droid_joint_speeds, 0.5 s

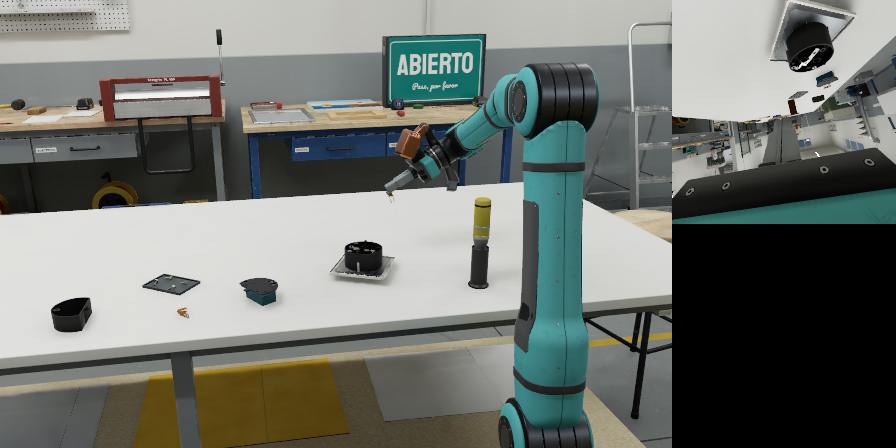R joints 5 4 108 60 84 -111, 675 134 194, 0 86 -51, -100 1 0, 0. Camera -814 509 607, 94 -15 -32, -16 -99 -2

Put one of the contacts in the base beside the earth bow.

[-0.14, 0.22, -0.05, -0.02, 0.44, -0.37, 1.00]
